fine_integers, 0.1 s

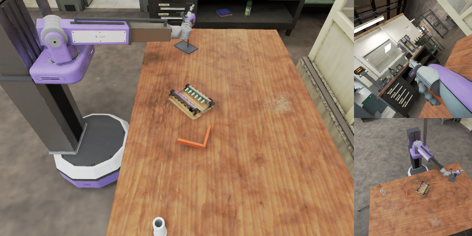R 672 479 972, -50 86 -6, 86 50 3, 0, tips 64 95 80, 22 30 63, 5 28 64, -11 29 68, -28 37 72. Base. Camera 653 -1021 1655, -1 66 -75, 100 2 0
67151,47857,97241,-8253,-14786,-8186,0,6414,9543,7968,2208,3029,6256,515,2806,6423,-1101,2910,6759,-2755,3666,7231,0,0,0

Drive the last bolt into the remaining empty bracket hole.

65768,49138,97203,-7423,-15085,-7392,0,6358,9600,7928,2167,3195,5989,510,3038,5687,-1155,3033,6154,-2761,3596,6918,2,24,0
